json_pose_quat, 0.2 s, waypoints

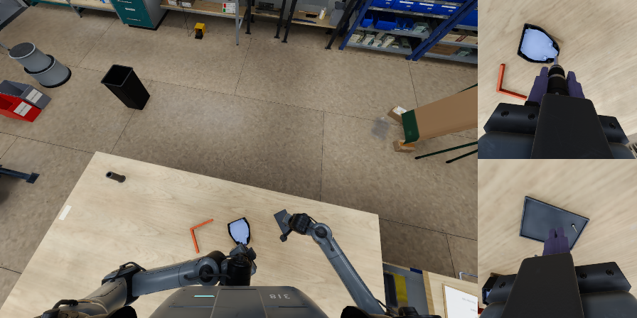R 205 -263 39, 1 0 -100, -57 -82 0, 2. L 99 -28 236, 11 -14 -98, -83 -56 -1, 31. Base. Head 0 69. Camera 216 0 970, 36 0 -93, 0 -100 0
{"right": {"position": [0.205, -0.263, 0.039], "rotation": [0.001, -0.954, 0.299, -0.004], "gripper": 0.002}, "left": {"position": [0.099, -0.028, 0.236], "rotation": [0.038, 0.880, -0.467, 0.081], "gripper": 0.031}, "base": [0.000, 0.000, 0.000], "head": [0.001, 1.200]}

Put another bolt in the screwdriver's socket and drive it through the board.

{"right": {"position": [0.205, -0.262, 0.063], "rotation": [0.001, -0.954, 0.299, -0.003], "gripper": 0.000}, "left": {"position": [0.099, -0.028, 0.237], "gripper": 0.000}}
